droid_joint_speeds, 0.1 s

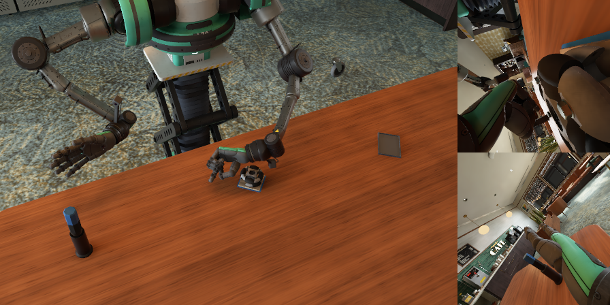R joints -5 83 -46 128 135 104 33, 375 -441 963, 98 -17 5, -17 -98 8, 49, tips 69 88 86, 34 146 93, 5 157 98, -23 148 93, -49 124 82. L joints 49 19 -68 69 -60 61 10, 443 -117 816, 33 -85 -40, 94 33 6, 0, tips 21 -44 81, 18 -48 125, 7 -44 74, -10 -40 66, -23 -39 60. Torso joints 279. Base. Camera 1259 -472 1810, -64 32 -70, 44 90 2

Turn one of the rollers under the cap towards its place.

[0.00, 0.00, 0.00, 0.00, 0.00, 0.00, 0.00, 0.50, 0.000, 0.000, 0.000, 0.000, 0.000, 0.000, 0.000, 0.000, 0.000, 0.000, 0.000, 0.000, 0.000, 0.000, 0.000, 0.14, 0.31, 0.00, 0.40, -0.02, 0.05, 0.35, 1.00, 0.000, 0.000, 0.000, 0.000, 0.000, 0.000, 0.000, 0.000, 0.000, 0.000, 0.000, 0.000, 0.000, 0.000, 0.000, 0.000, 0.000, 0.000, 0.00]
